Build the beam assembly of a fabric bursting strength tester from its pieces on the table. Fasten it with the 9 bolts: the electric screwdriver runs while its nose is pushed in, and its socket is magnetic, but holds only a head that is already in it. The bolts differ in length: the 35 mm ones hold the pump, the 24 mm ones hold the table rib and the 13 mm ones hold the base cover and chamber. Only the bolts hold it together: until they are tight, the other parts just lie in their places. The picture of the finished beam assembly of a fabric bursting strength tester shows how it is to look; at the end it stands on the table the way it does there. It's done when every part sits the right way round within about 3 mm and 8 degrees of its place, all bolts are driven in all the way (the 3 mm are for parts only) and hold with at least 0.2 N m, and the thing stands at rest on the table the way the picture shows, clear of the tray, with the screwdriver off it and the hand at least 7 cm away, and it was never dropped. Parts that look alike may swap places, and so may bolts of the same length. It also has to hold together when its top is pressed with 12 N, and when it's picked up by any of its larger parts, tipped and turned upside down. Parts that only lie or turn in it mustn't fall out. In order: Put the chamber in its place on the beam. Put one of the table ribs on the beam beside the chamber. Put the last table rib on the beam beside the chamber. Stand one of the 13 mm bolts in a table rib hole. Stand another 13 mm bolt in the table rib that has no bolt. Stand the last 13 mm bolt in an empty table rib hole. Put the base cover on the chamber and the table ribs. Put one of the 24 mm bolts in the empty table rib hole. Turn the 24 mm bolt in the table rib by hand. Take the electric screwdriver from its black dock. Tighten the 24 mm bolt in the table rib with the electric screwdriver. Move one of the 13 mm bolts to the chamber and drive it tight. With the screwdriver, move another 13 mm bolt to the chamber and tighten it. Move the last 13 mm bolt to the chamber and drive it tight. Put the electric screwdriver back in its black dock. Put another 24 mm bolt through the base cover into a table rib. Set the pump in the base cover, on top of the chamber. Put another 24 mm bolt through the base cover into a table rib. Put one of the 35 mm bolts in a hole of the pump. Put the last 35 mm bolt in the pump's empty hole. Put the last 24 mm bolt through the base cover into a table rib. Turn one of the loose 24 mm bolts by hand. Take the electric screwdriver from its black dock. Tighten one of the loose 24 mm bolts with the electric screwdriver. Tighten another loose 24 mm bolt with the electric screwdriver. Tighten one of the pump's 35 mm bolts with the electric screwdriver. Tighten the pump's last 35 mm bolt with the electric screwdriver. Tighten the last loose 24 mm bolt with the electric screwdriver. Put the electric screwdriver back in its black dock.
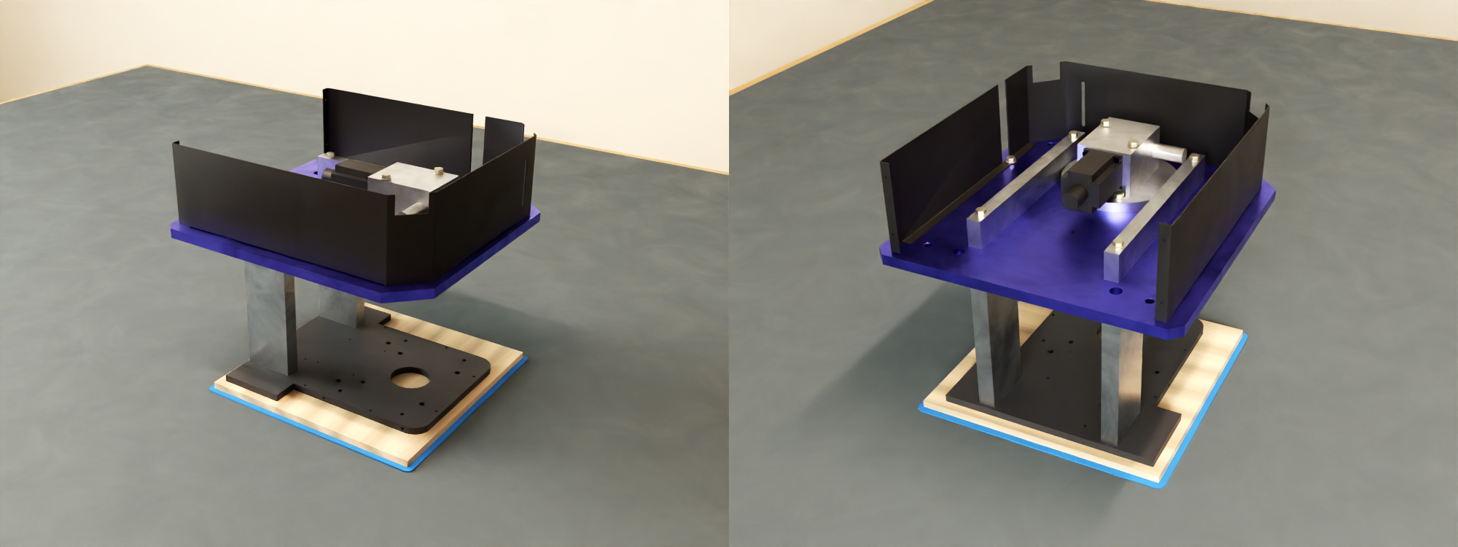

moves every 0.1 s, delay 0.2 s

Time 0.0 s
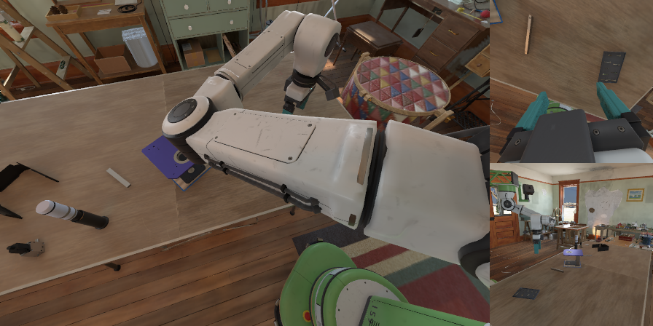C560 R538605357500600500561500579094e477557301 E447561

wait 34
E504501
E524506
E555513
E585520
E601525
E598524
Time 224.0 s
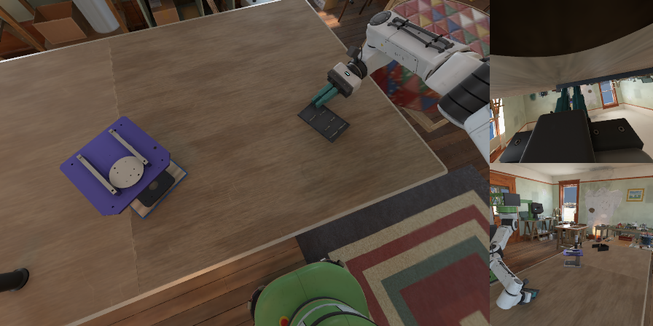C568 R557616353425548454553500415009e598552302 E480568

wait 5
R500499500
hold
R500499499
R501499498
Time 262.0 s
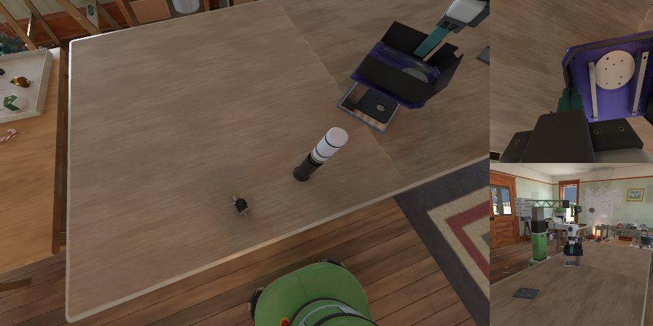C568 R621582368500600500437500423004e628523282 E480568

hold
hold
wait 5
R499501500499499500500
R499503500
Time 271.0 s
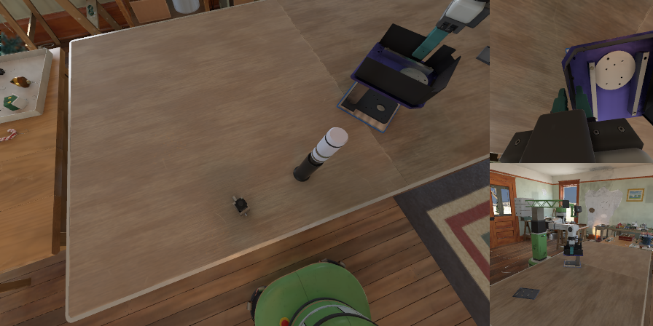C568 R621580368499600499437499422019e628523282 E480568

R501470501e499481502
R500477500
R500485500
R499494499
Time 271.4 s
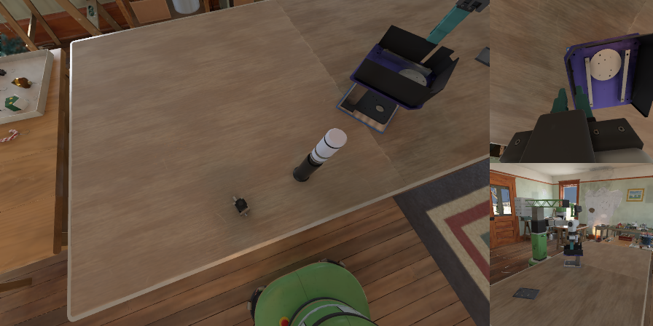C568 R621571368499600500437499422019e628518283 E480568

hold
hold
hold
hold
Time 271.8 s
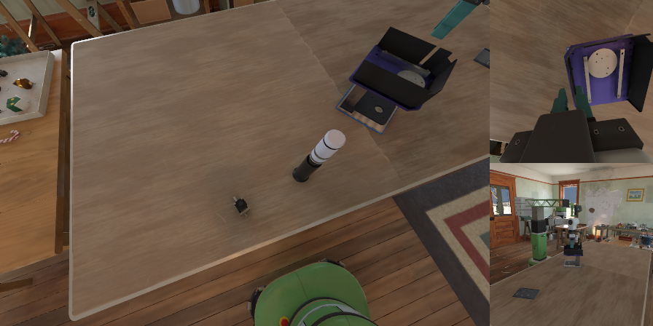C568 R621569368499600499437499422019e628517283 E480568

hold
B500497500
B500493500
B500488500
B500484500
B500481500
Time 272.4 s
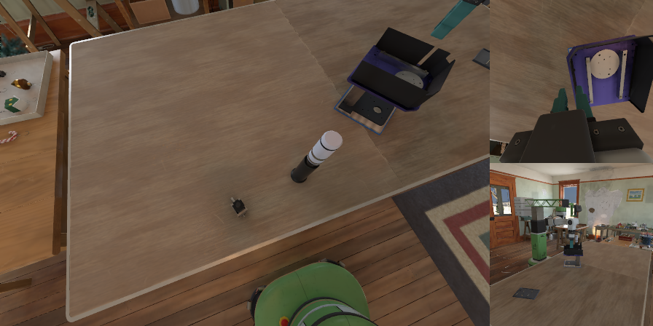C568 R621569368499600499437499422019e628517283 E480568

B500477501
B500472501
B500468500
B500465500
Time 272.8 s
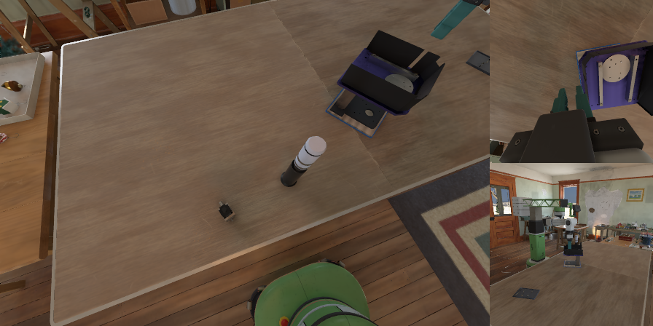C568 R621569368499600499437499422019e628517283 E480568

B500462500
B500459500
B499455501
B499452501
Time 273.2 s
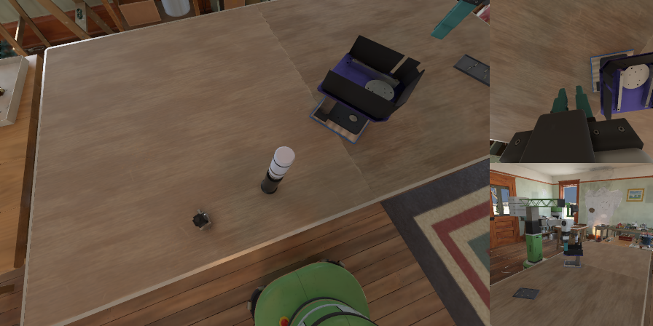C568 R621569368499600499437499422019e628517283 E480568

B500450500
B500448500
B500446501
B500445501
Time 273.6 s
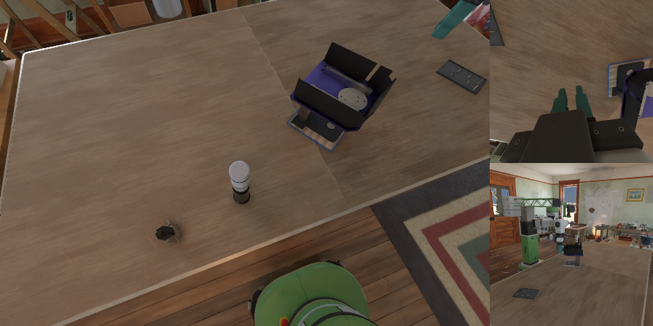C568 R621569368499600499437499422019e628517283 E480568

B500443501
B500441501
B500441500
B499441500
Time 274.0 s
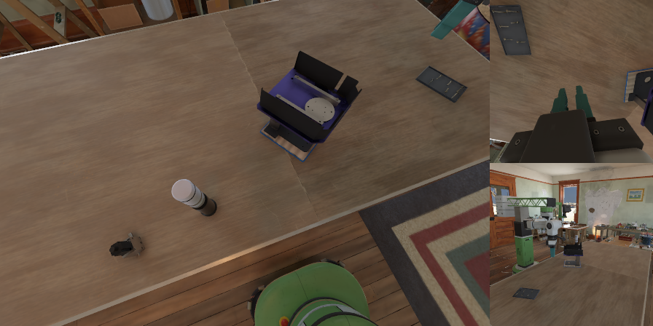C568 R621569368499600499437499422019e628517283 E480568

B499440501
B500440501
B500440500
B500441500
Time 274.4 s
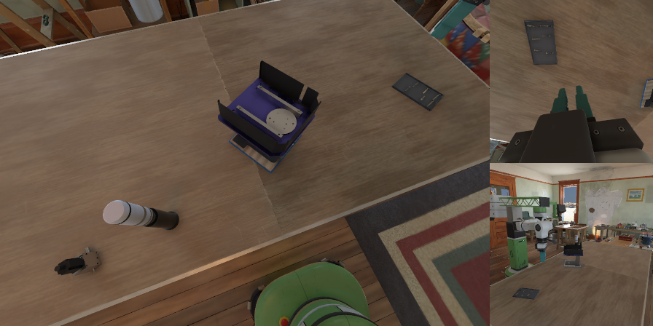C568 R621569368499600499437499422019e625517281 E480568

B500442501
B500444501
B500445501
B500447500
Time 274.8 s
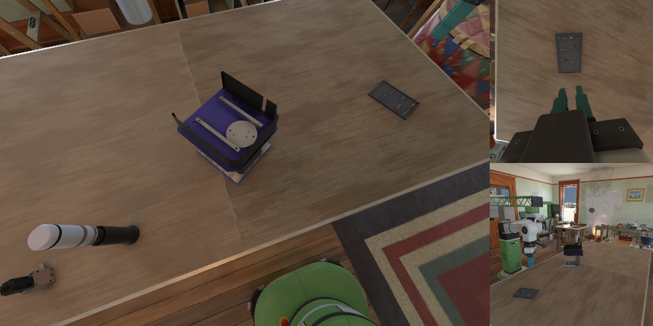C568 R621569368499600499437499422019e628517283 E480568

B500449500
B499451501
B499454501
B500457500
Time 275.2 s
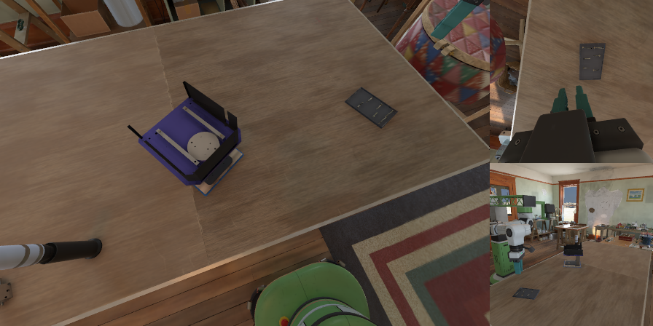C568 R621569368499600499437499422019e625517282 E480568

B500460500
B500464501
B500467500
B500470500
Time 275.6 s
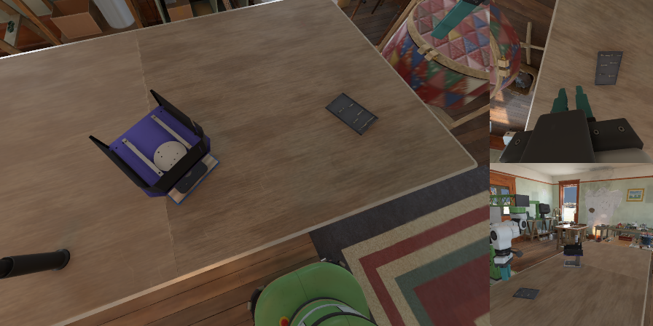C568 R621569368499600499437499422019e628517283 E480568

B500474501
B500479500
B500483500
B500486500
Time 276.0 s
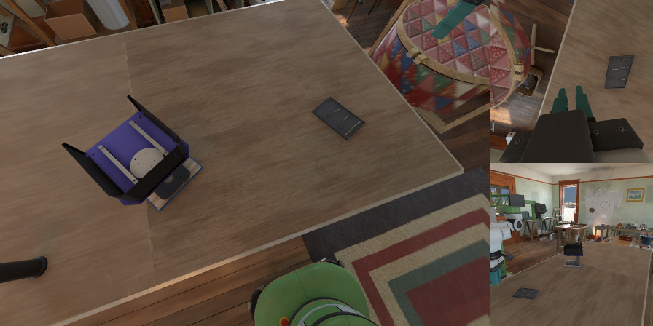C568 R621569368499600499437499422019e627517282 E480568

B500490500
B500495500
hold
hold
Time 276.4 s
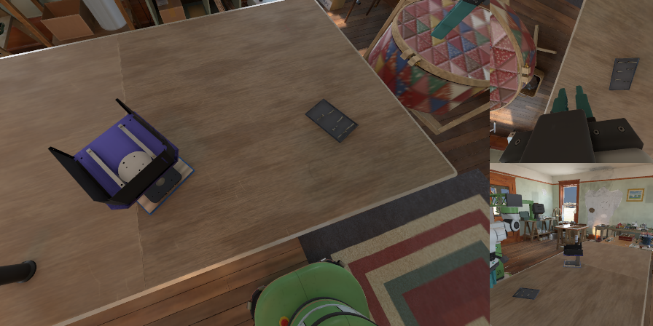C568 R621569368499600499437499422019e628517283 E480568

hold
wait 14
R499500499500500500492
R496503497
R492507495499497502500
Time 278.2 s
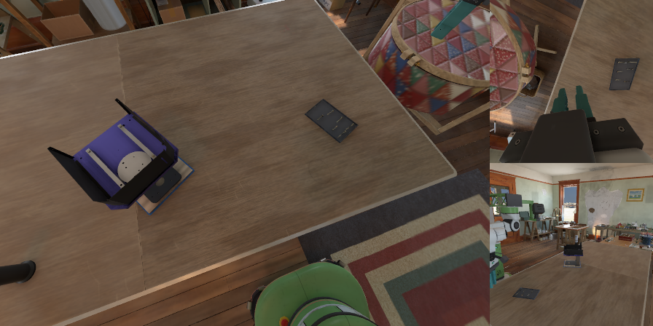C568 R621569368499600499437499422019e628517283 E480568

R486512491497492505500
R480515488495487508500
R475518485494482512500
R471521482493477516500
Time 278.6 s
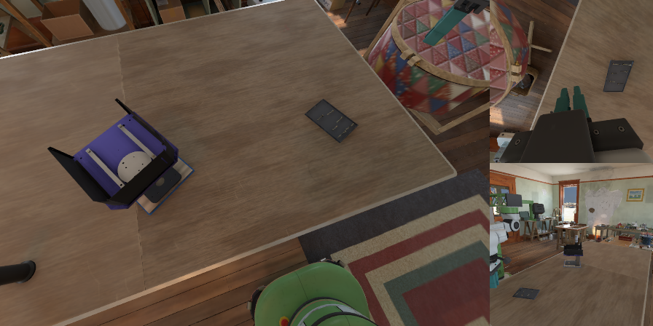C568 R614575364491599494450490414011e629521282 E480568

R469523480493474519500e497520502
R469524480494474521500
R470524480496475523500
R471523481498475524500e494519502
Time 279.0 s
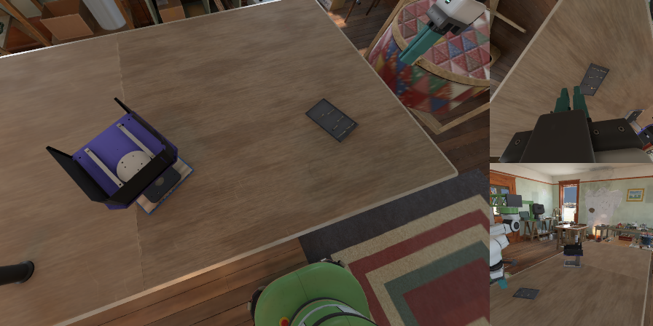C568 R602582356472594479484474405011e627528283 E480568

R472524481499476524500e493516502
R473524481501478525500
R473526480502479527500e492525501
R474525480503480526500e491522502
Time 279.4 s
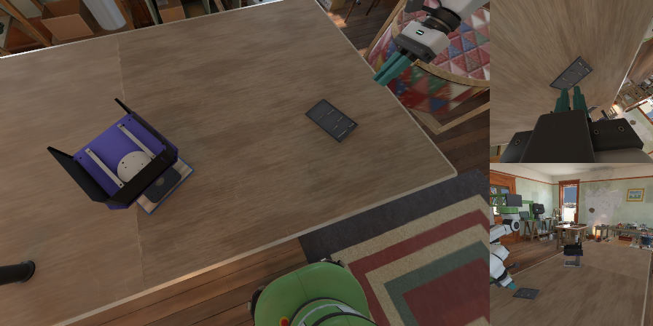C568 R588595347448577463533478408011e624540283 E480568

R478525482504483524500
R482525485504487521500e489521502
R486524489502492513500e491511503
R490520493501496506500
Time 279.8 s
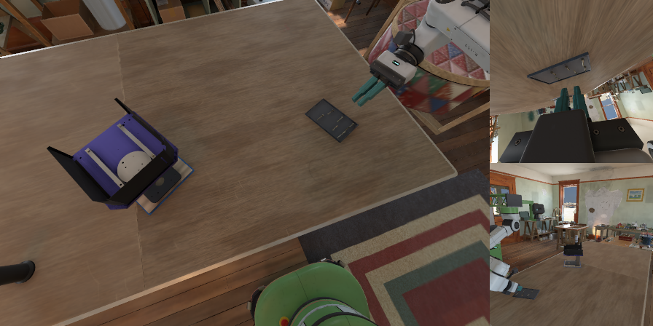C568 R580605341435561453556496417011e620550284 E480568

R495514497
R499508500
R500505500
R500504499
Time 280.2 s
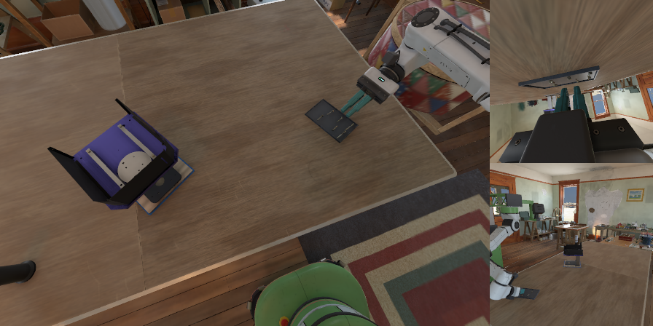C568 R577612339434557452559500419011e618553285 E480568

hold
hold
hold
hold
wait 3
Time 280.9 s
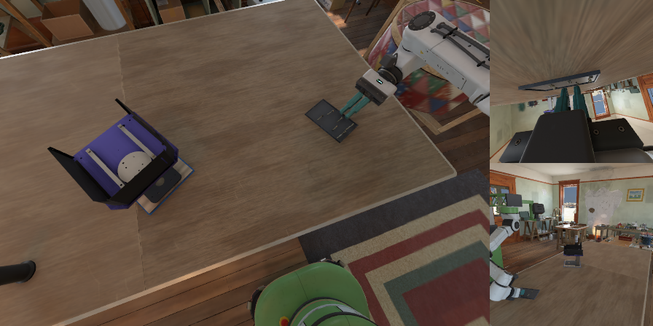C568 R577613339434558452559500419011e618553285 E480568

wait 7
R500502500500500501500
R500505499
R500506499
R500506500
R500505501
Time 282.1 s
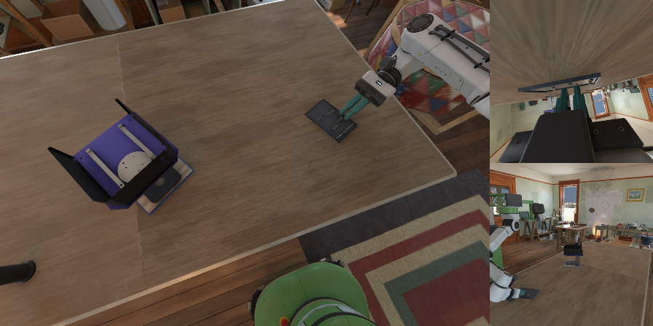C568 R577615339433557452559500419011e617554285 E480568

R500505501
R500504500
R500500500
hold
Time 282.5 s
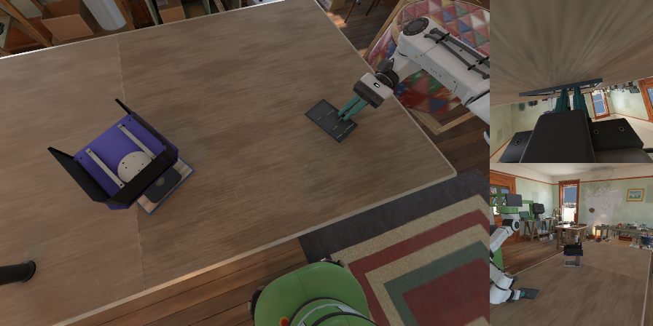C568 R577616339433557452559500419011e616555286 E480568

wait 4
R500500500500500500489
hold
R499500499501500500500
hold
hold
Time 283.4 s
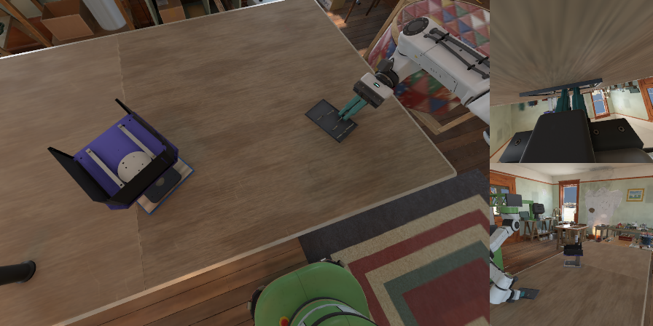C568 R577616339433557452559501419006e616555285 E480568

R500500500
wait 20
R499495500
R498489499
R490482495501499500500
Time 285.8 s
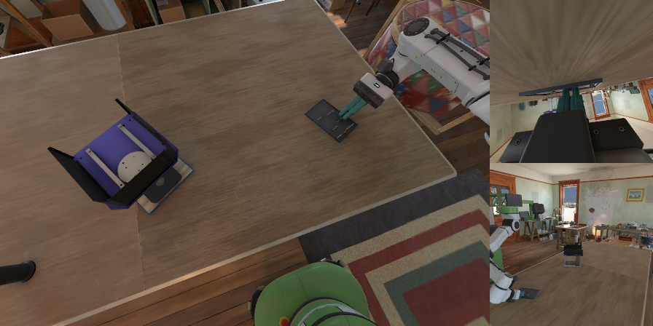C568 R577615339433557452559501419006e616555285 E480568

R479477491503497502500
R468475486508493505500
R461476481514488507500e512501484
R456479479519483509500
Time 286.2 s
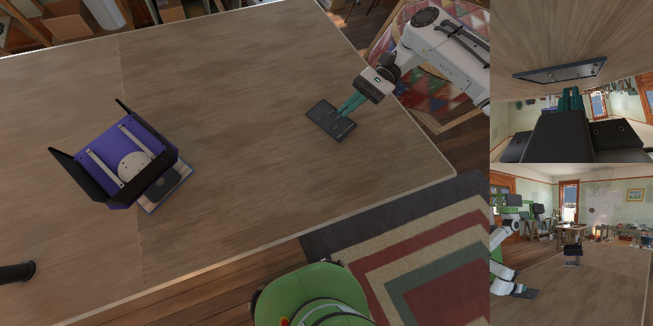C568 R569607335434558452563507423006e621554280 E480568

R455481479521479511500
R454481480522477512500
R453480480522477512500e495508501
R453481479522477513500
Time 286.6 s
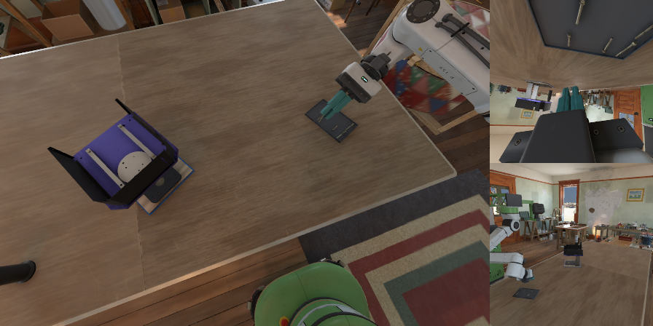C568 R549598326440564452579537451006e622557277 E480568

R453483478521476512500
R452484479520475512500e485506513
R452484480520475512500
R452484480520475512500
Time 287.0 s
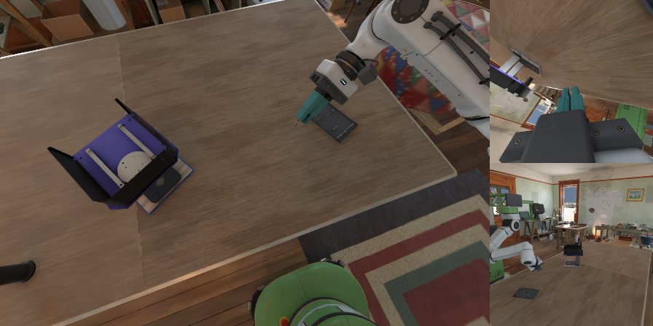C568 R526590316446569452578562502006e617560280 E480568

R451484480519475512500
R451484480518474511500e472499527
R452485480518473511500
R453484479518473512500
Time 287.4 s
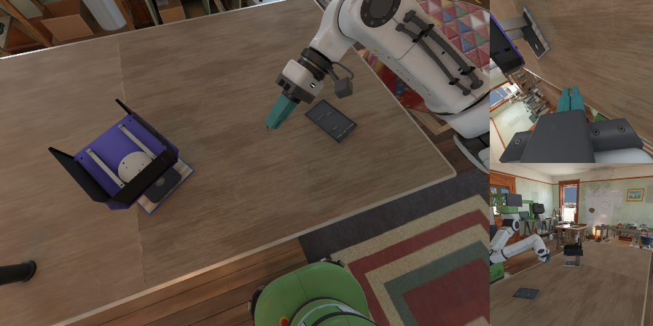C568 R508584308451574453561567542006e607561290 E480568

R453483477517473512500
R454484477517472512500e461491527
R455485477516472511500
R456484478515472511500
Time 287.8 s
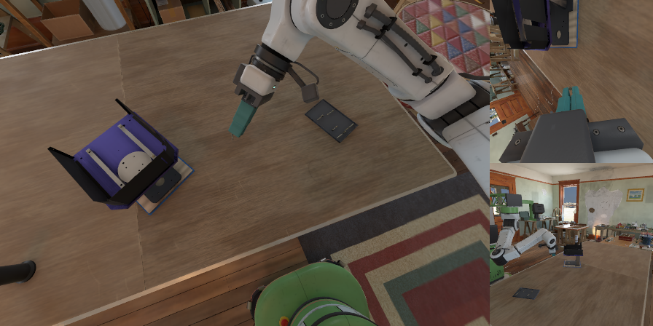C568 R485576298459579454519557580006e591559302 E480568

R455484479514471511500
R454486481514470511500
R453488481514470511500e446484516
R452490480513470512500
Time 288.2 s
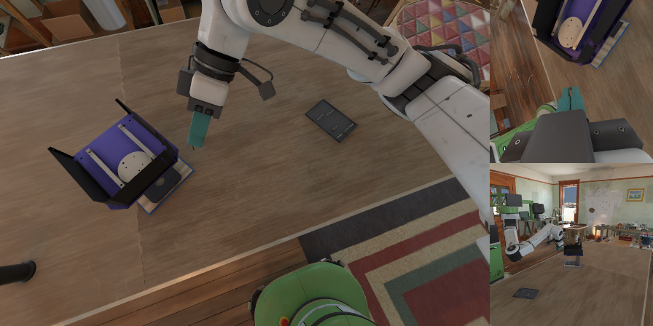C568 R466570289466582455472537589006e569553312 E480568

R452493478512470511500
R452499477510473510500e444488502
R452505477509476509500
R462516482506483506500
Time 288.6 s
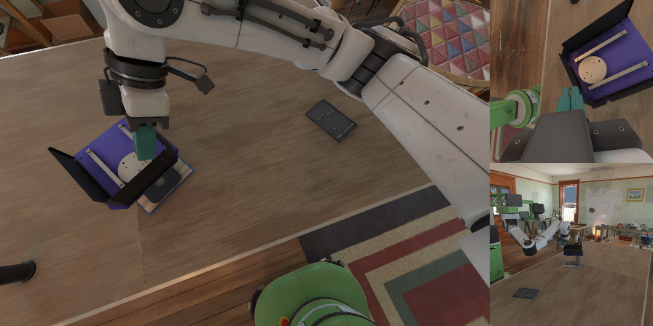C568 R448568280472585455437519575006e545547315 E480568

R476525487504491504500
R489523494502497502500
R496516499
R499509501
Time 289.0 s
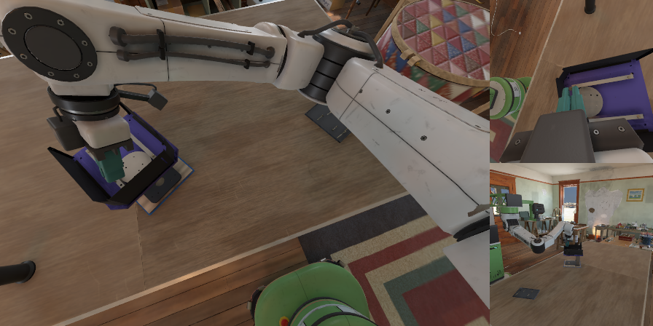C568 R436577274474586456423509564006e533549312 E480568

R501506501
hold
hold
R500500500
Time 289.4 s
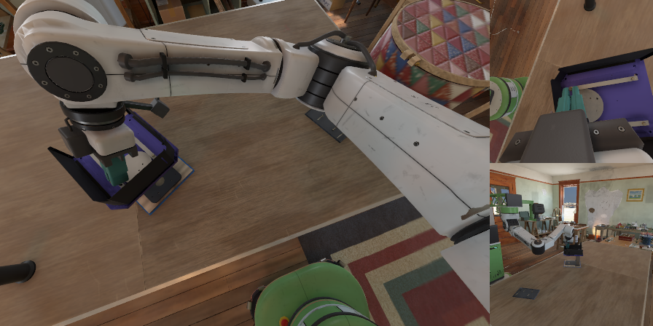C568 R436579275474586456424509564006e533551312 E480568

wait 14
R500500499
R500501499
R500502500
R500503500
R500505501
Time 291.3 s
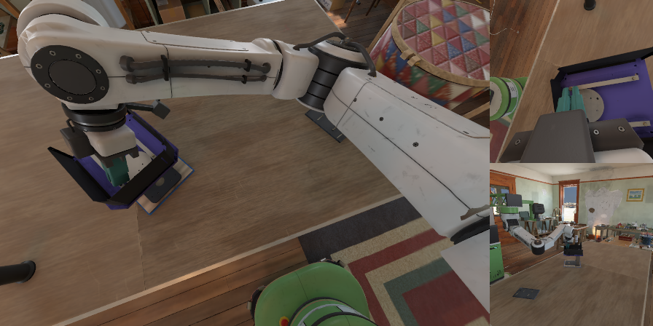C568 R436579275474586456424510564006e533551312 E480568

R500505500
R500504500e501499500
R500504500
R500505500
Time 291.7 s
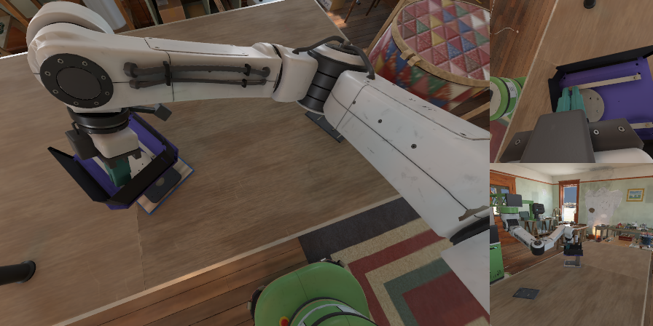C568 R436582275474586456424510564006e533552311 E480568

R500505500
R499503500
R499502500
R500502500
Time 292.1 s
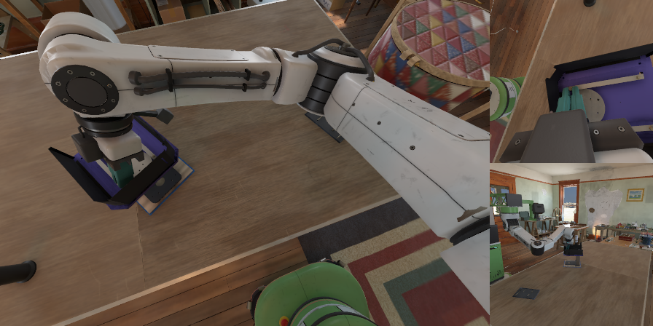C568 R435584275474586456424510564006e534553311 E480568

hold
hold
R500500500
hold
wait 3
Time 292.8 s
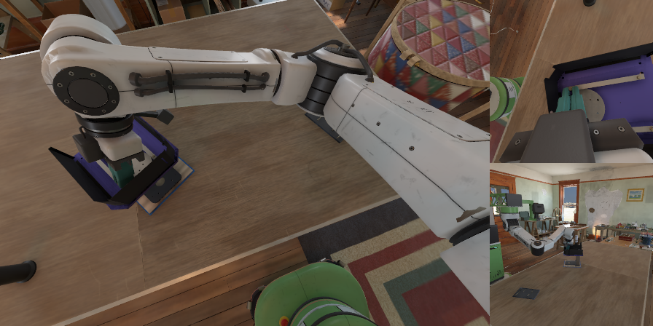C568 R435584275474586456424510564006e534553311 E480568

hold
R500500500500500500514
R500500500500500500505
hold
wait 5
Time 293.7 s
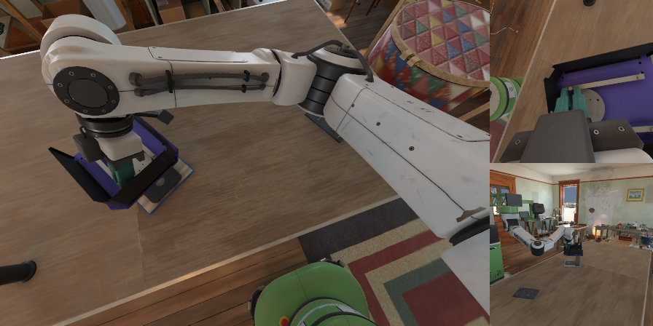C568 R435584275474586456424510564011e534554311 E480568

hold
hold
hold
hold
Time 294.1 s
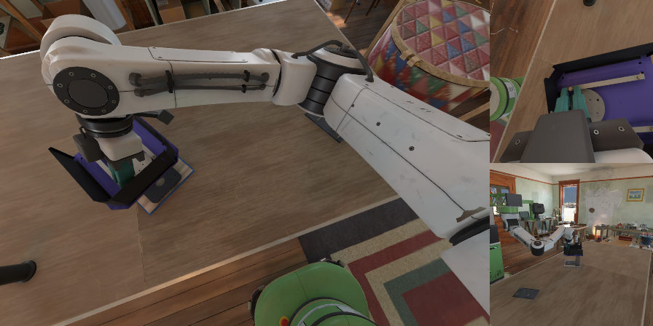C568 R435584275474586456424510564011e534554311 E480568

hold
hold
hold
hold
